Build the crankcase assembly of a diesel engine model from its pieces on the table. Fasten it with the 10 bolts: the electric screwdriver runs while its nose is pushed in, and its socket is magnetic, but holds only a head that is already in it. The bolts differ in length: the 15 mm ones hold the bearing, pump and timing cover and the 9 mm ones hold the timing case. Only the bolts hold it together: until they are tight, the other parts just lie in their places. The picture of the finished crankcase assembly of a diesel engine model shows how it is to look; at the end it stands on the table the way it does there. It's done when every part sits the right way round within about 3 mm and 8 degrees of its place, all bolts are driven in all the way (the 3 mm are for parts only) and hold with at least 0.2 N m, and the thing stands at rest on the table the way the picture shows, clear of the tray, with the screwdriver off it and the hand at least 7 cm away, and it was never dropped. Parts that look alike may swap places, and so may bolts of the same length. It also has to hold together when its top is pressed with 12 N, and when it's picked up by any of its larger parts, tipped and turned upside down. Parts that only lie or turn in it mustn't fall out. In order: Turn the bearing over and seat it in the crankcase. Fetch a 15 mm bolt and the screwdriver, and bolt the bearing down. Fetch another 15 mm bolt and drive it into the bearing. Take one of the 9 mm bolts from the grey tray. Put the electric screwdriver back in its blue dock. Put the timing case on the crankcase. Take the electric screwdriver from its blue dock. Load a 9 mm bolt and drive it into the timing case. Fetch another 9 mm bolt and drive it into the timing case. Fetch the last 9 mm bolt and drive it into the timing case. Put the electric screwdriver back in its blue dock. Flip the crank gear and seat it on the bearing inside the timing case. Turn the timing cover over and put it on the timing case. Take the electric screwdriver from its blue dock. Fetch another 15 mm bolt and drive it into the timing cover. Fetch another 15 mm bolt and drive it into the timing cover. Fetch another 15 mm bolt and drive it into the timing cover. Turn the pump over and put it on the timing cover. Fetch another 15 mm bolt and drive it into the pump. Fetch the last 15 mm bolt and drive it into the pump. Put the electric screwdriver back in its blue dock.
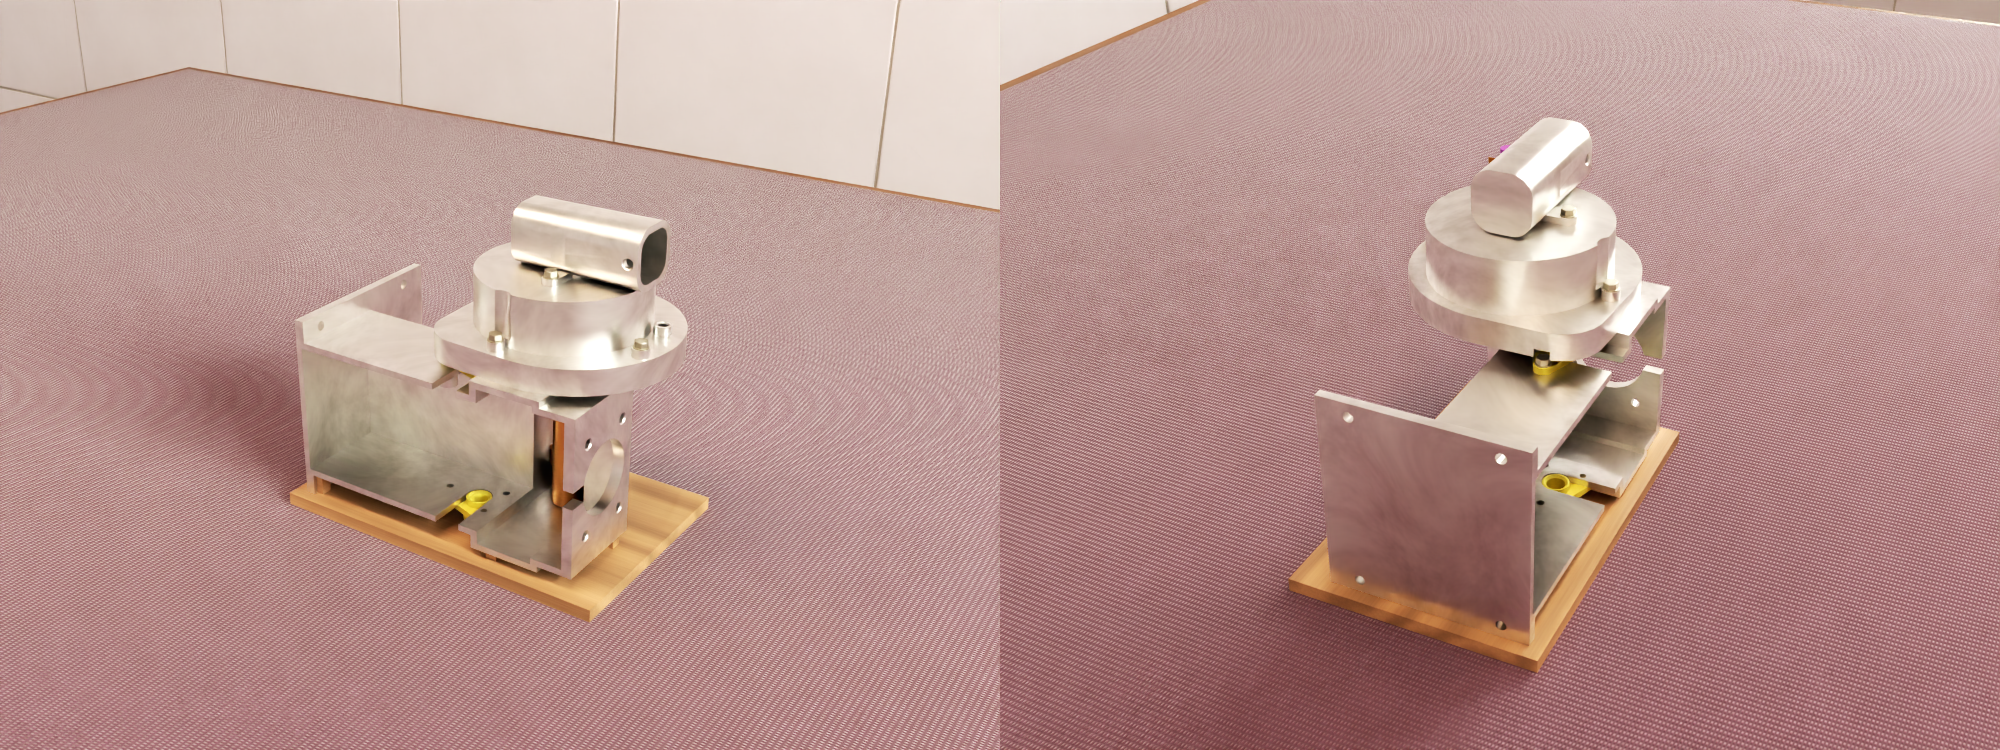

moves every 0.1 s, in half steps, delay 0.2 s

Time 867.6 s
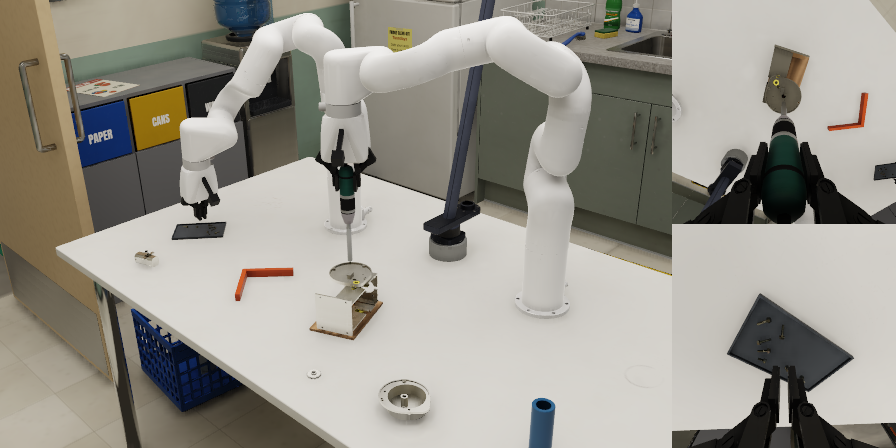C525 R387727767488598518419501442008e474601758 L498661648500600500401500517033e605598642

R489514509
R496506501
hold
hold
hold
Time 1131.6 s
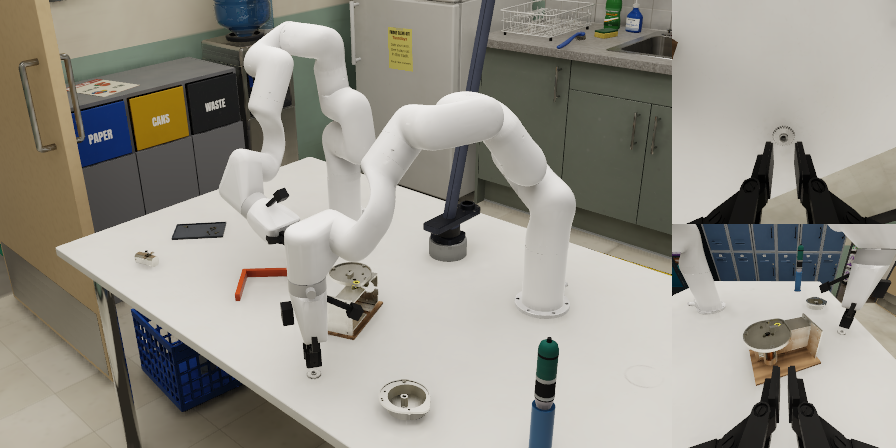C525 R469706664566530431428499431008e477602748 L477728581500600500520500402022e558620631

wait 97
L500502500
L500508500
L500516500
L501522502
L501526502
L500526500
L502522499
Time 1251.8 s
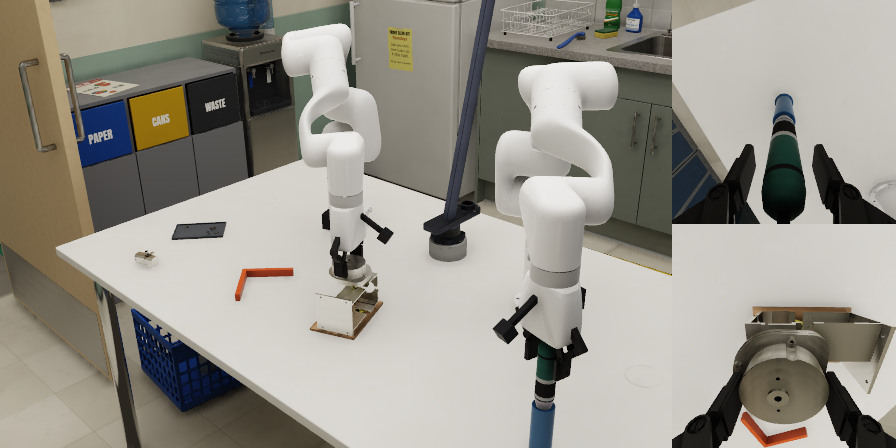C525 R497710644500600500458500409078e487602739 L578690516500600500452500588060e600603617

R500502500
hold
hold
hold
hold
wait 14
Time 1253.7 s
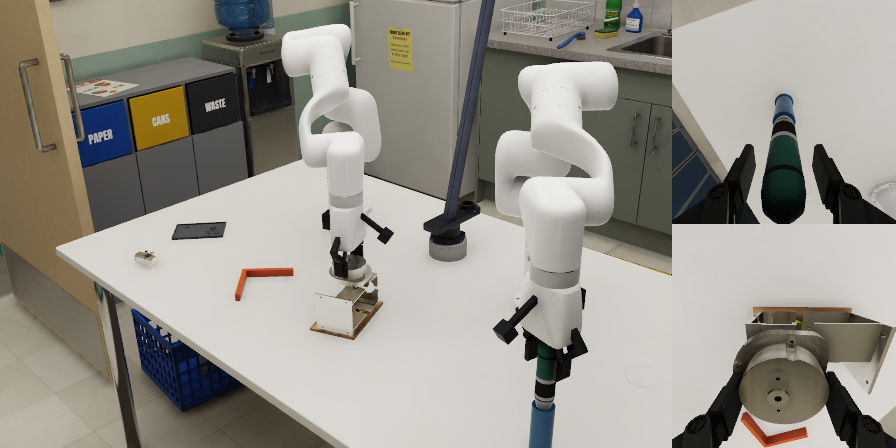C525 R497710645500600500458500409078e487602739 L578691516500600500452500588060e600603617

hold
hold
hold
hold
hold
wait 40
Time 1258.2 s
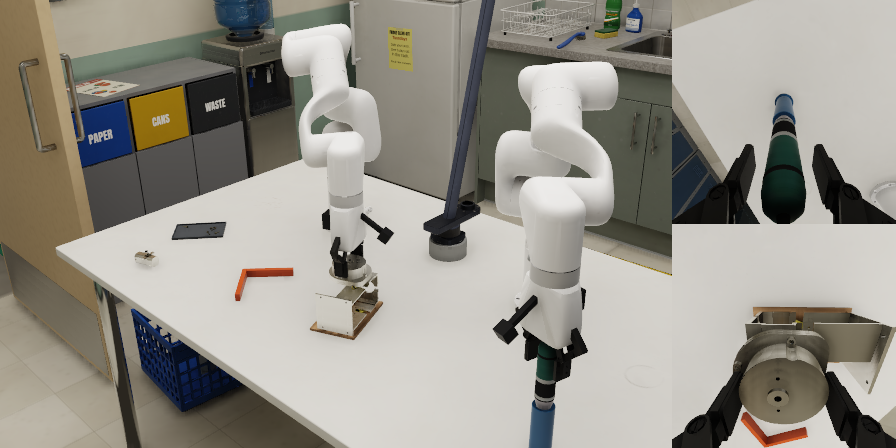C525 R497710645500600500458500409078e487602739 L578691516500600500452500588060e600603617

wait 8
R500502500500500500514
hold
hold
hold
hold
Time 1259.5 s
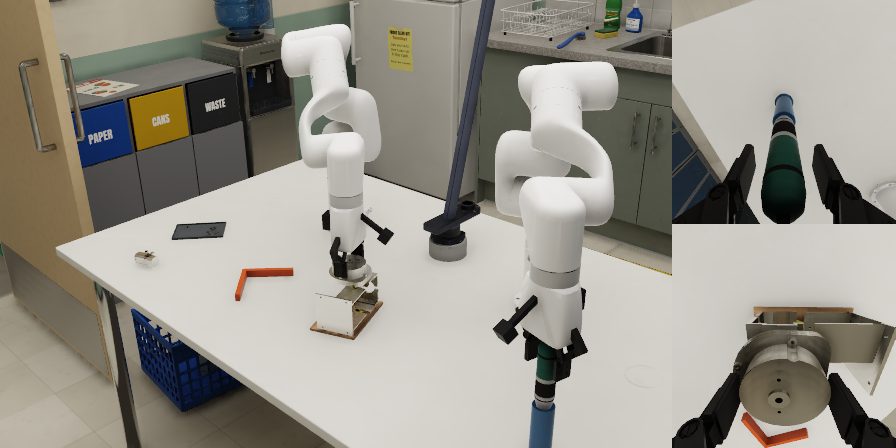C525 R498711645500600501458501409089e487602739 L578691516500600500452500588060e600603617

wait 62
L500500500500500500460
L500500500500500500460
L500500500500500500460
hold
L500500500500500500460
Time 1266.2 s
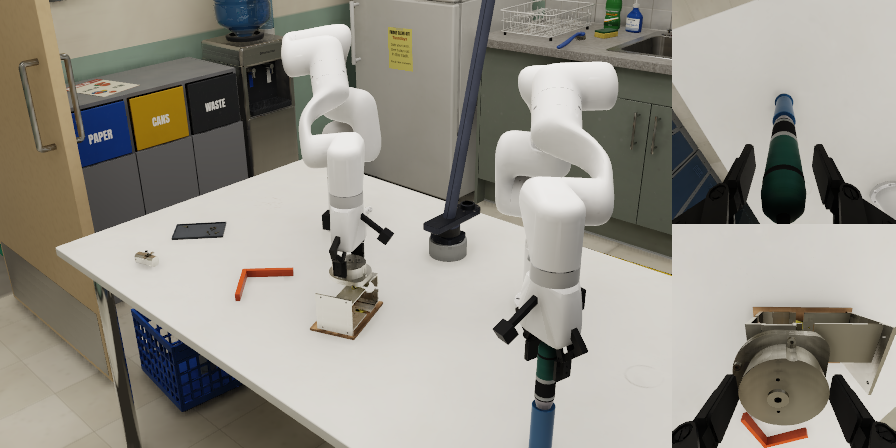C525 R497711645500600500458500409089e487602739 L578691516500600500452500588055e600603617

L500500500500500500460
L500500500500500500463
hold
hold
hold
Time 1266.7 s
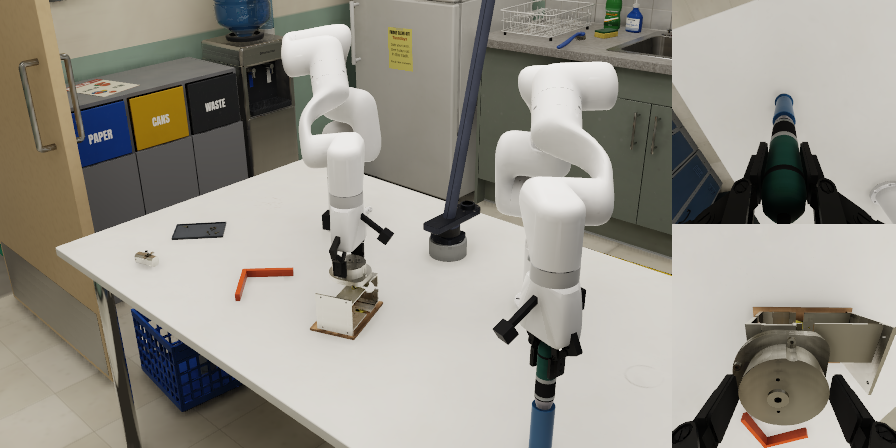C525 R497711645500600500458500409089e487602739 L578691516500600500452500588033e600603617

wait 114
R500498500
R500494500
R497482503
R494470508500504500460
R478468524502510499460
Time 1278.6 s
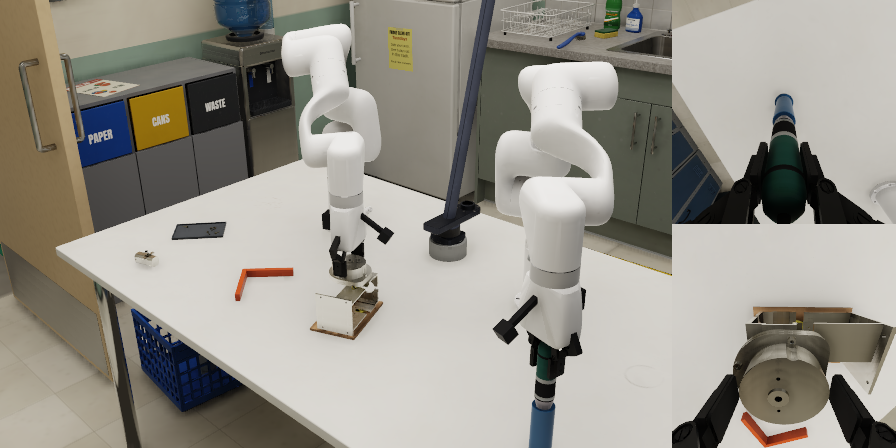C525 R498710645500600500458500409089e488602740 L578691516500600500452500588033e600603617

R463476543504518499460
R443486562506526498460
R435494575506530498460
R427500584507532496460
R429500583507532496460
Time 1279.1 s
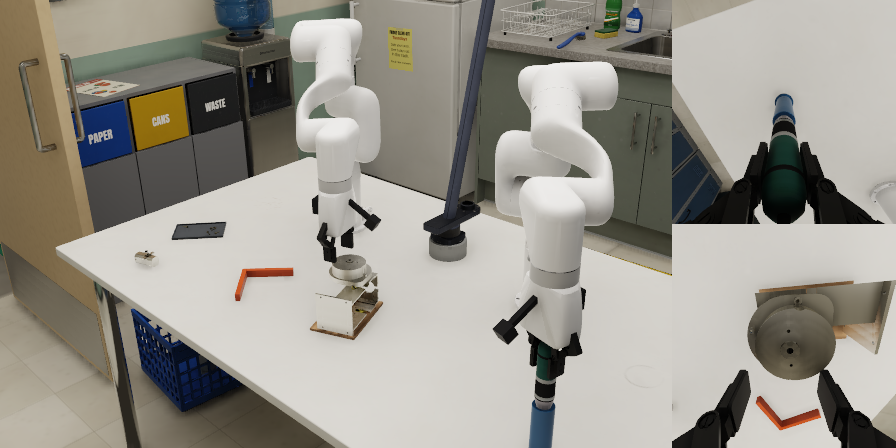C525 R488704655501600502445503417060e498599752 L578691516500600500452500588033e600603617

R424500584509534498462
R429500583509534498500
R429500583508532501500
R427500584508534501500
R430500584510532499500
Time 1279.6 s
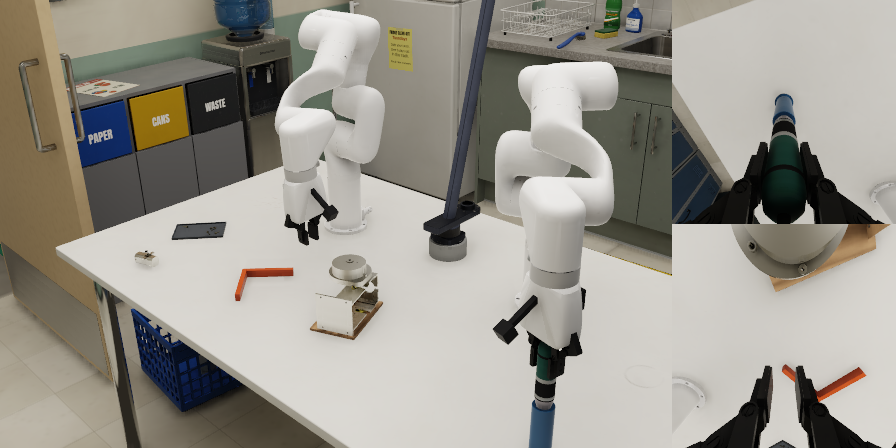C525 R468704679505600508421509440010e507599762 L578691516500600500452500588033e600603617

R429500583510532499500
R427500584508532501500
R427500584510534502500
R429498583510534502500
R427500581510532502500
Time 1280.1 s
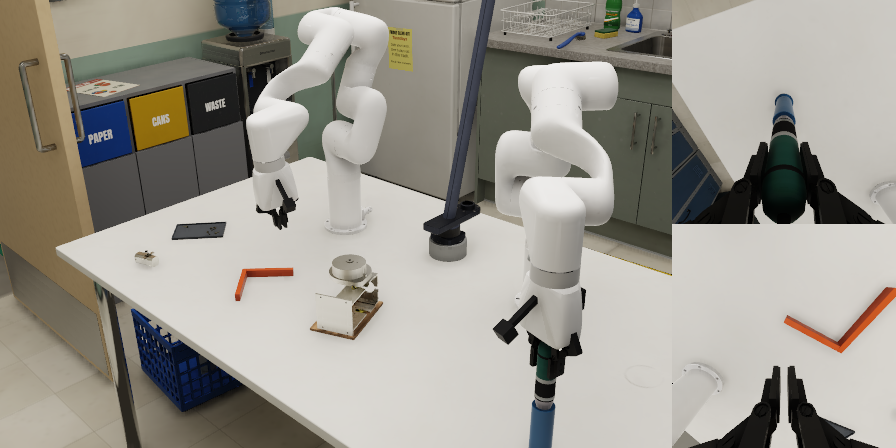C525 R451704699508599513408512463007e511600764 L578691516500600500452500588033e600603617

R429500580510532502500e490498482
R429500580511532504500
R429500580511532504500
R429500580511530504500
R427502581511532504500
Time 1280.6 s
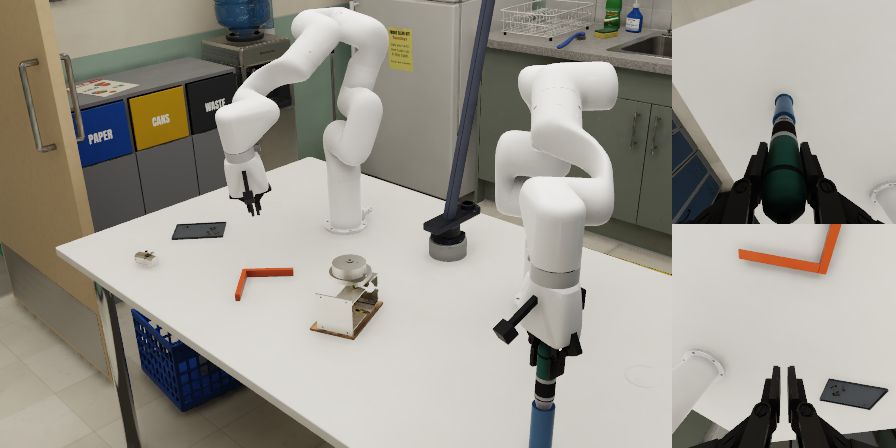C525 R431703723512598518401513496007e507599761 L578691516500600500452500588033e600603617

R428502578512532505500
R432516577512532505500
R435532572512532505500
R444556561512530505500
R451572553511530506500
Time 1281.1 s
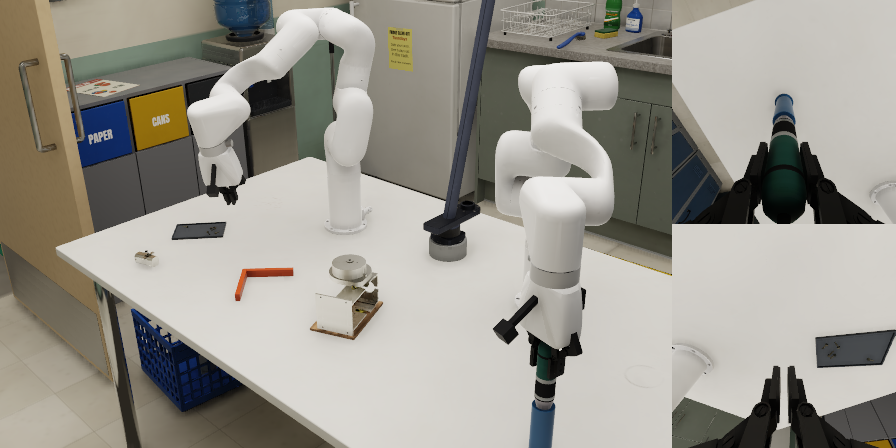C525 R415706741515596523403509524007e493598759 L578691516500600500452500588033e600603617

R458580547511528506500
R460578542511526506500
R471566528508518506500
R483548517504512505500
R490528506
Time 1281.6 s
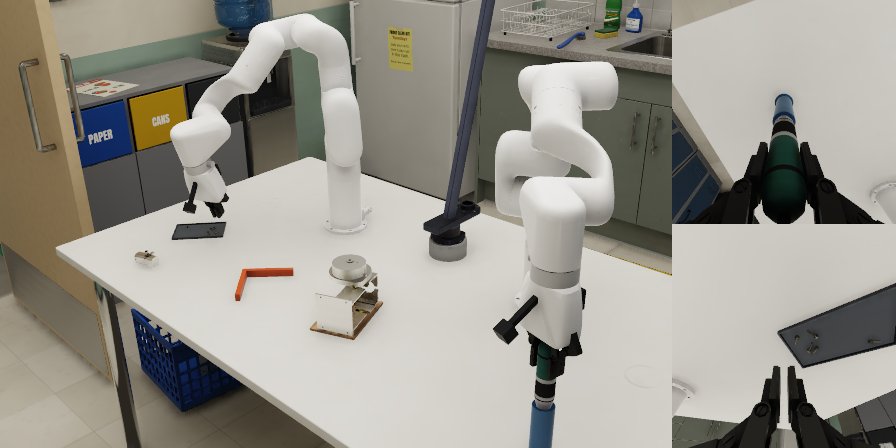C525 R403725756519594529413502550007e473602758 L578691516500600500452500588033e600603617

R498514501
hold
hold
R499500498501500502500
hold
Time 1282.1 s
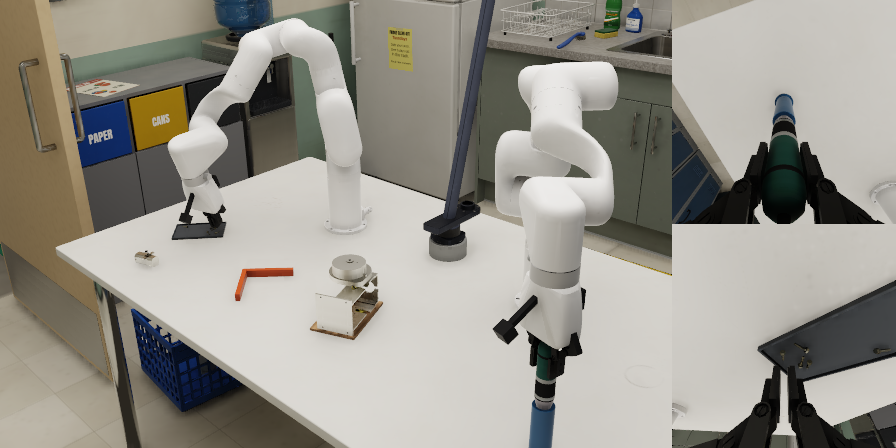C525 R402729757518594529414501551007e469603758 L578691516500600500452500588033e600603617

hold
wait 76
R501502502
R501506502
R503512503
R504518505
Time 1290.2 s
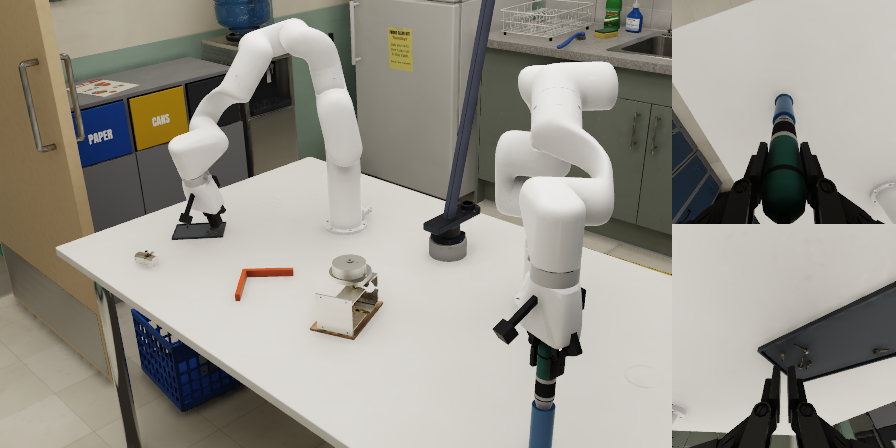C525 R402730757518594529414500552007e469603758 L578691516500600500452500588033e600603617

R505520506500498500500
R504518505
R503512503
R503508503
R501506502
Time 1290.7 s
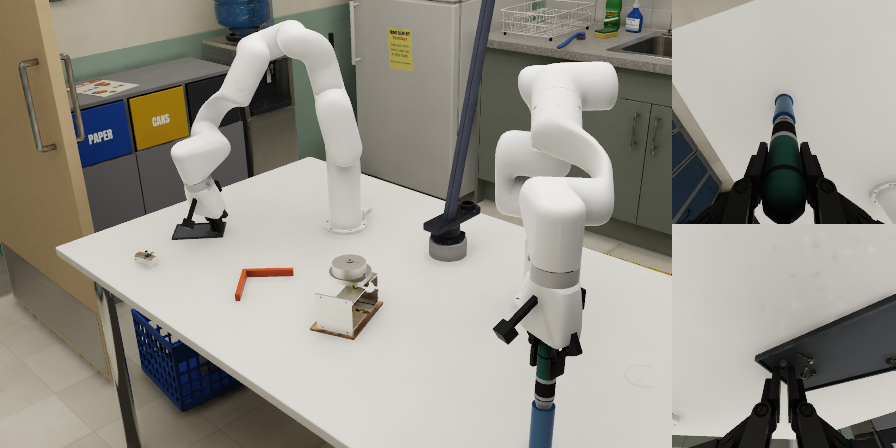C525 R403734758518594530414500551007e467604758 L578691516500600500452500588033e600603617

hold
R500504500500500500497
hold
hold
hold
hold
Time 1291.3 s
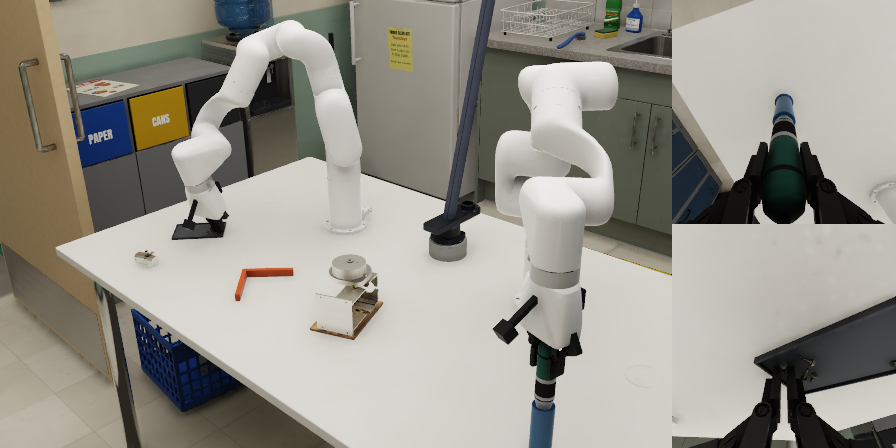C525 R403735758517594530414500551002e467604758 L578691516500600500452500588033e600603617

R500500500
hold
R500500500500500500505
hold
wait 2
R500502500500500500497
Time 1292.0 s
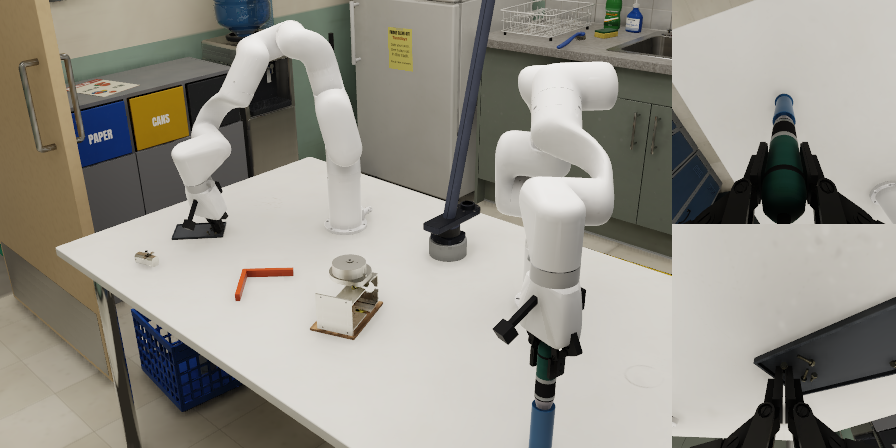C525 R403734758517594529414500551011e467604758 L578691516500600500452500588033e600603617

hold
R500496500500500500497
R500496500500500500504
R500502500
hold
